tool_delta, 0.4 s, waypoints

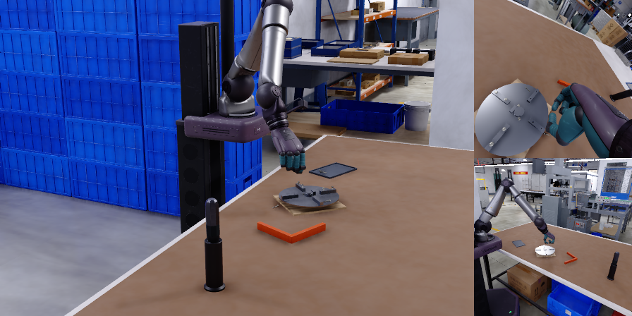R 159 572 1749, 3 99 13, 44 10 -89, 0, tips 18 37 107, 18 57 108, 6 44 75, -10 40 66, -21 39 60. Base. Camera 682, 0 29 96, 100 1 0

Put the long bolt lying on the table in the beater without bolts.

R449480554492508490500t500500499i500501499m500500500r500500500l500500500 B500500500
